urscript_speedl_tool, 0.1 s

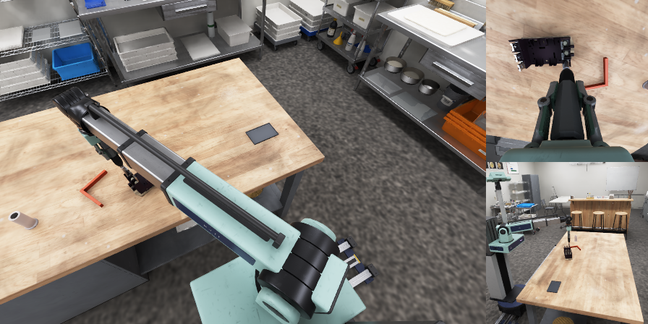R -483 662 510, 0 100 0, -68 0 -74, 29. Base. Camera 899, 0 82 58, 100 0 0

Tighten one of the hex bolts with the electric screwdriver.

speedl(in_tool([0.010, 0.009, 0.000, 0.00, 0.00, 0.00]), a=5)
rq_move(255)
set_base([0.000, 0.000, 0.00])
